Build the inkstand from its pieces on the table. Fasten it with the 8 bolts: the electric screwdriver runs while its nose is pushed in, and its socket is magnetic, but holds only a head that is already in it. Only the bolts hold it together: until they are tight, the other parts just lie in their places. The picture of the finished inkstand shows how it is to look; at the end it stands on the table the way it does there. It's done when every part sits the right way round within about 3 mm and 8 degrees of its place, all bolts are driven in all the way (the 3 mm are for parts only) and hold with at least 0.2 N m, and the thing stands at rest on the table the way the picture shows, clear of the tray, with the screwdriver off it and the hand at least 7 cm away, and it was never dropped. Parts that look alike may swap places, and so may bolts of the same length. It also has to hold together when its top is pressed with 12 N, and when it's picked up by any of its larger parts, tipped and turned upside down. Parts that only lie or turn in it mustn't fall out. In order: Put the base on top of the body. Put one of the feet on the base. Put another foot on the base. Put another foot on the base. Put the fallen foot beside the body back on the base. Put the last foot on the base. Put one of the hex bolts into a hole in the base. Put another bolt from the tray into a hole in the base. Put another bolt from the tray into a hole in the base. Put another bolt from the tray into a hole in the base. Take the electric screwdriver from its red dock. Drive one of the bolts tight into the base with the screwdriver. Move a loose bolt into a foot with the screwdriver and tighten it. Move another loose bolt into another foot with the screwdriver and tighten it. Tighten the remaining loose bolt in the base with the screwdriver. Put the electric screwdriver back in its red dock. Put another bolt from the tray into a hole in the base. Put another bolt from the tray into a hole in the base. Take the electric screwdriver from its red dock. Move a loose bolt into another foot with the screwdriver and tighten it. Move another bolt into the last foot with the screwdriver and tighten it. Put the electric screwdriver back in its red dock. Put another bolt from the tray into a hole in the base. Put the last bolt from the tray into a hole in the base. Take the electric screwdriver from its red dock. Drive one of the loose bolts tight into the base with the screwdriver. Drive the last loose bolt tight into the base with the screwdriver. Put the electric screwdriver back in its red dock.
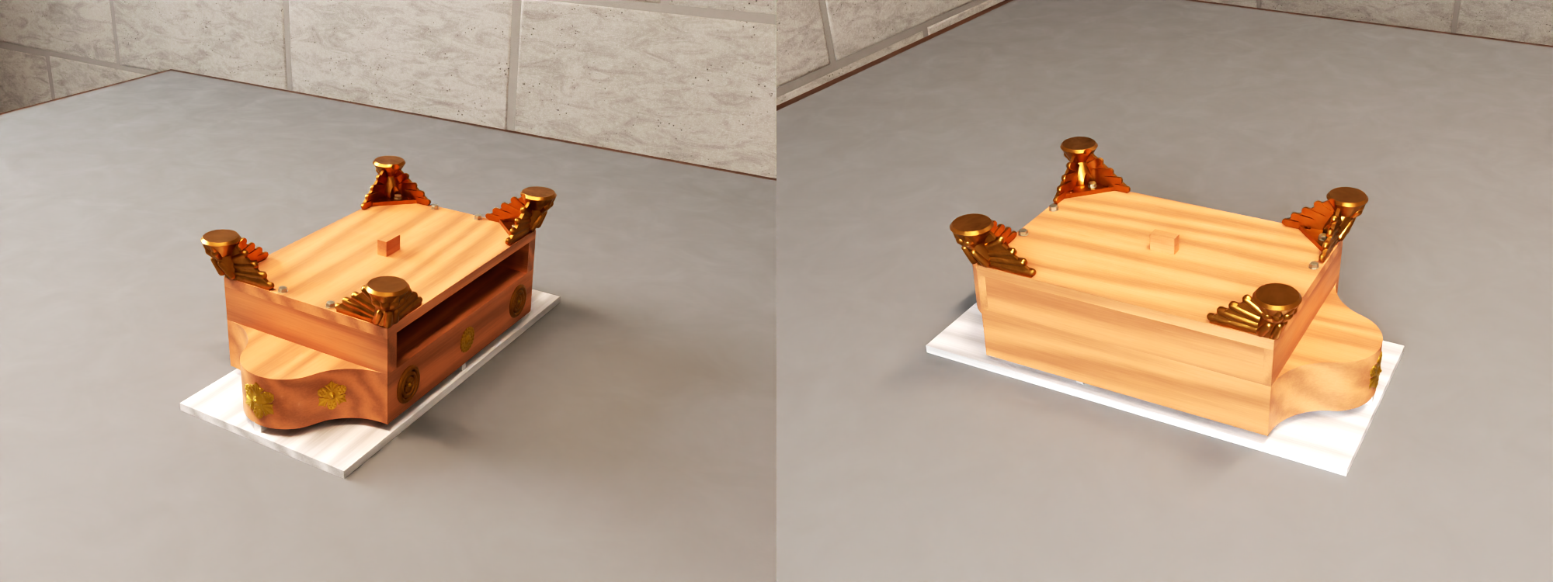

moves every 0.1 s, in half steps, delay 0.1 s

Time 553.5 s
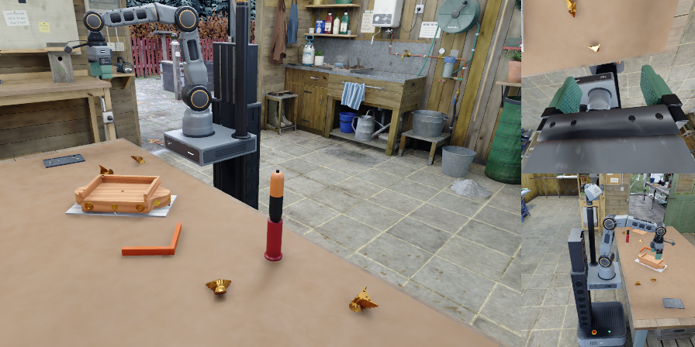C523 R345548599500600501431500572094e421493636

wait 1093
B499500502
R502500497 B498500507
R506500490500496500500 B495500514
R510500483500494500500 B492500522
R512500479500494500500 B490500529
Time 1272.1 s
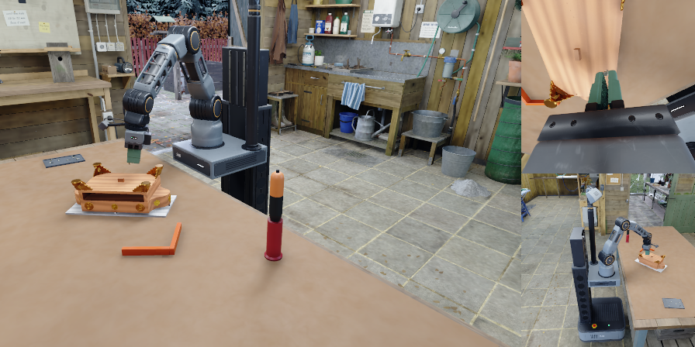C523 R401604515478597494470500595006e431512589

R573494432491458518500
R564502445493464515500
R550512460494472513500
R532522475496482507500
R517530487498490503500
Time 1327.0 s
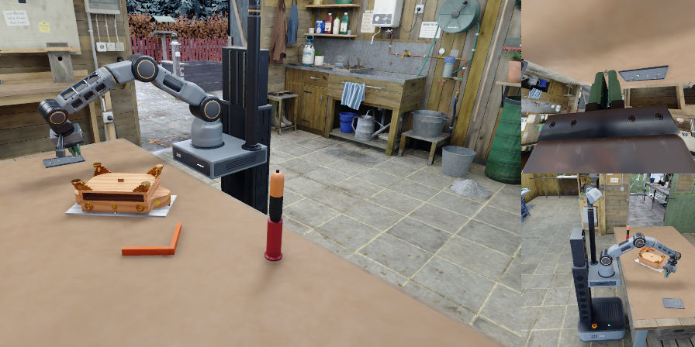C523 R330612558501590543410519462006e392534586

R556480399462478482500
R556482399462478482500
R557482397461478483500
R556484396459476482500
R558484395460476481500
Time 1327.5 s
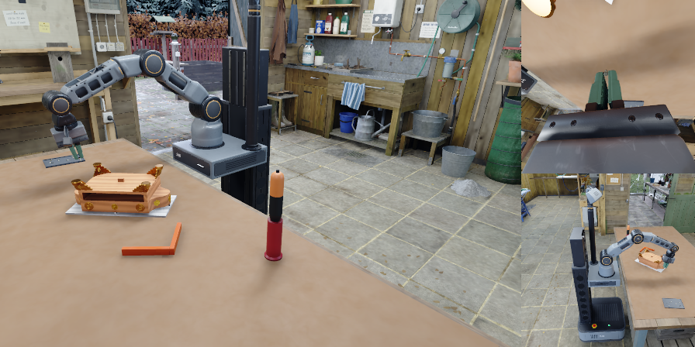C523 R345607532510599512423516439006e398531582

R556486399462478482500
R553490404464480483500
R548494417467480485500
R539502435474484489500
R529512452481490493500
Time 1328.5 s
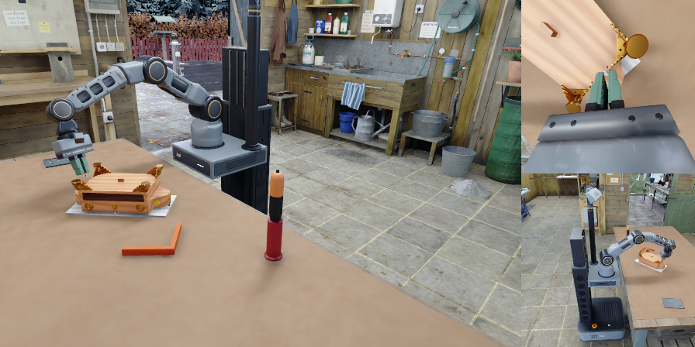C523 R363611502529593479441500419006e399537575

R498508499
R498504499
R500502500
hold
hold
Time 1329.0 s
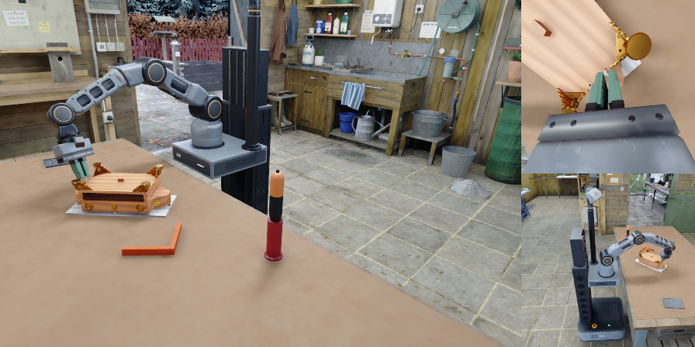C523 R363612502529593479441500419006e399538575

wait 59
R500504500
R500508500
R502510501
R502508501
R500506500
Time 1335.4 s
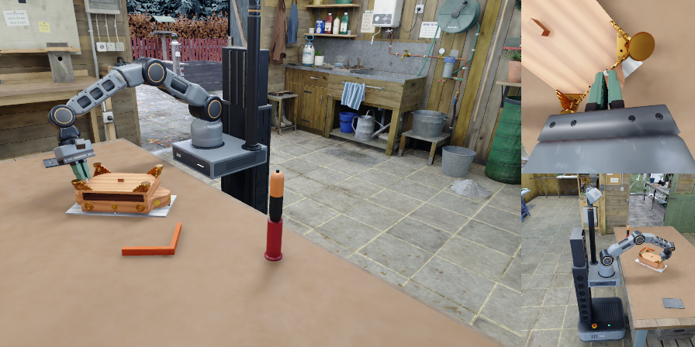C523 R363614503529593479441500419006e399538575

R500506500
R500506500
R500506500
R500506500
R500504500
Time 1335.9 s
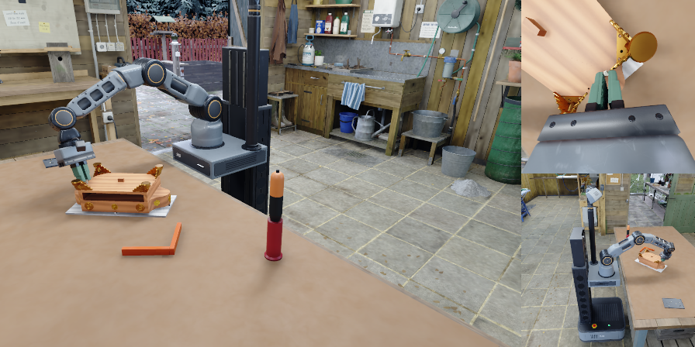C523 R363616502529593479441500419006e398539575

hold
hold
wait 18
R500500500500500500514
R500500500500500500505
hold
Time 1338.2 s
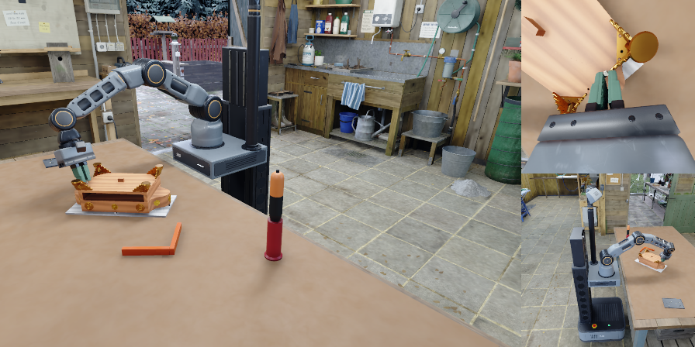C523 R363616502529593479441500419007e398539574

hold
hold
hold
hold
hold
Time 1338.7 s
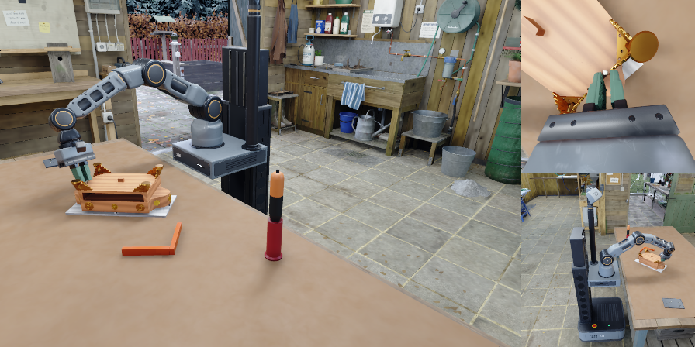C523 R363616502529593479441500419011e398539574

hold
hold
hold
hold
hold
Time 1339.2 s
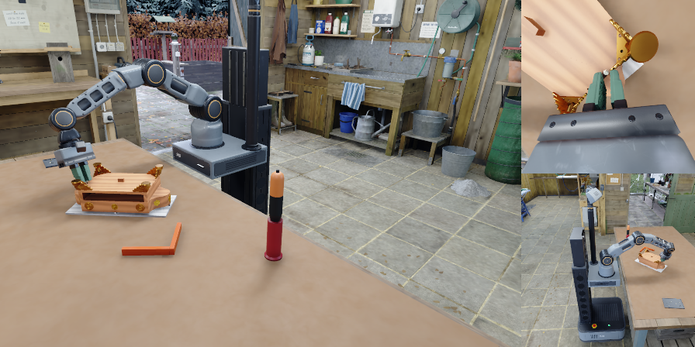C523 R363616502529593479441500419011e398539574

hold
hold
hold
hold
hold
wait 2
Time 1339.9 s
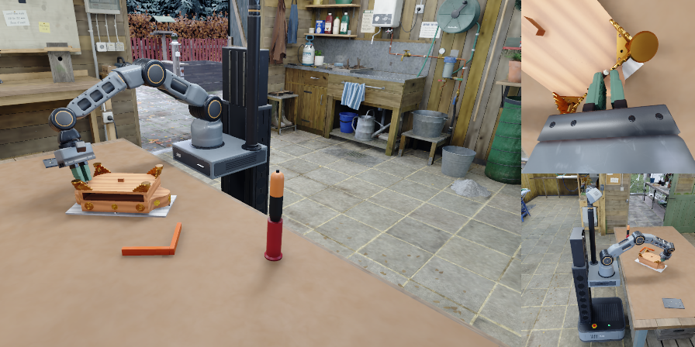C523 R363616502529593479441500419011e398539574

hold
hold
hold
hold
hold
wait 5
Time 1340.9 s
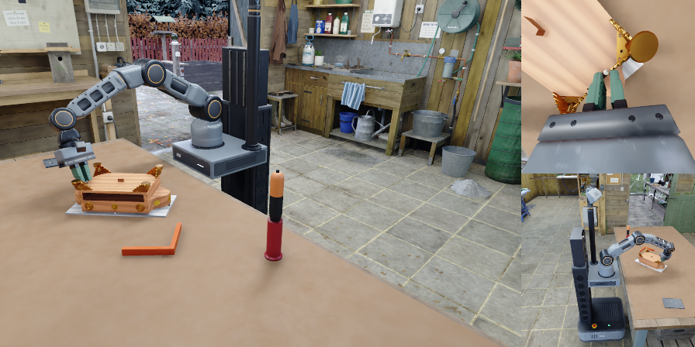C523 R363616502529593479441500419011e398539574

hold
hold
hold
hold
hold
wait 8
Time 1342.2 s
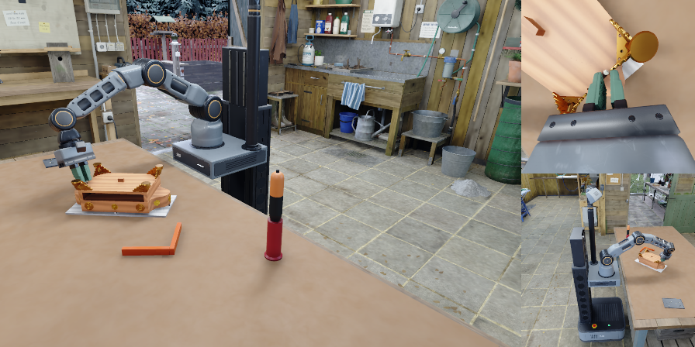C523 R363616502529593479441500419011e398539574

hold
hold
hold
hold
hold
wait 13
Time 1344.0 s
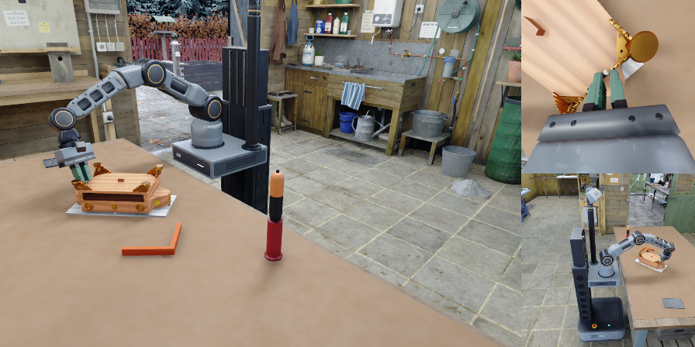C523 R363616502529593479441500419011e398539574

hold
hold
hold
hold
hold
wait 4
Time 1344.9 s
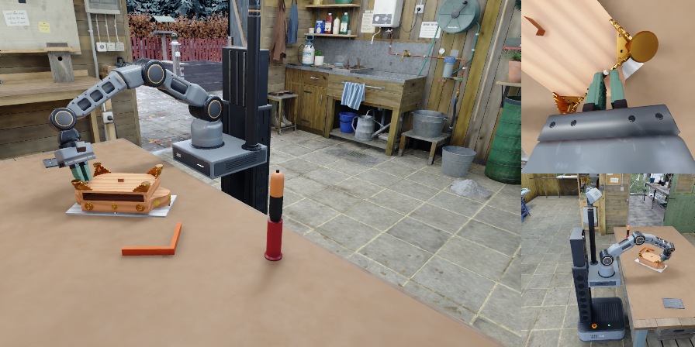C523 R363616502529593479441500419011e398539574

hold
hold
hold
hold
hold
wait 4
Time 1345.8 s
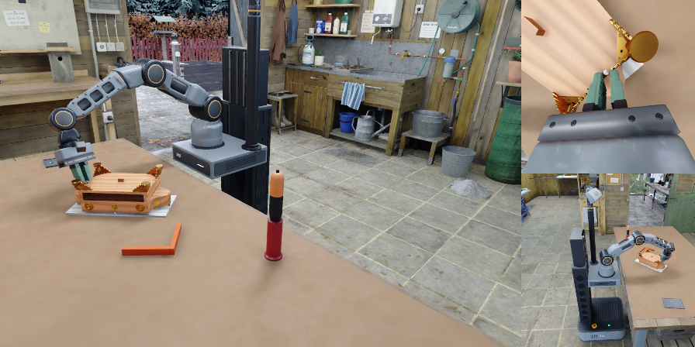C523 R363616502529593479441500419011e398539574

hold
hold
hold
hold
hold
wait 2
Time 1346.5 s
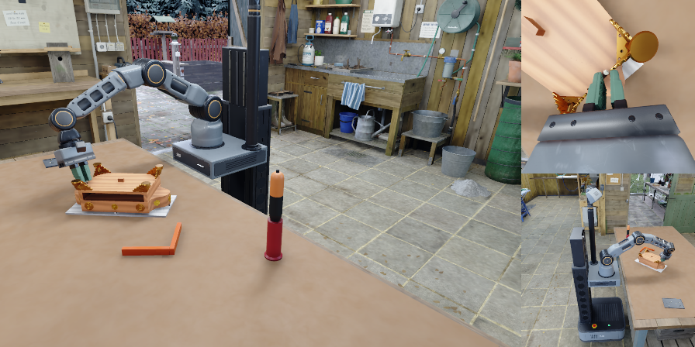C523 R363616502529593479441500419011e398539574

hold
hold
hold
hold
hold
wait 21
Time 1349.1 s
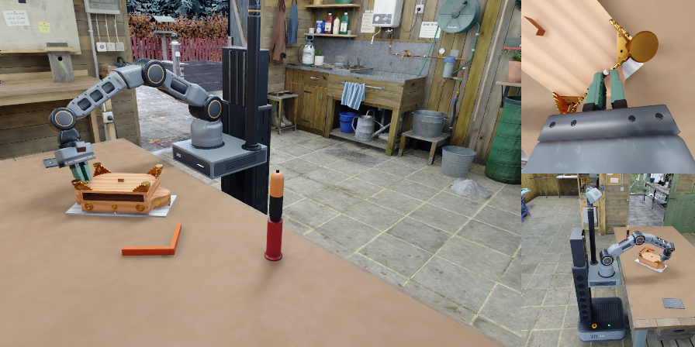C523 R363616502529593479441500419011e398539574

hold
hold
hold
hold
hold
hold
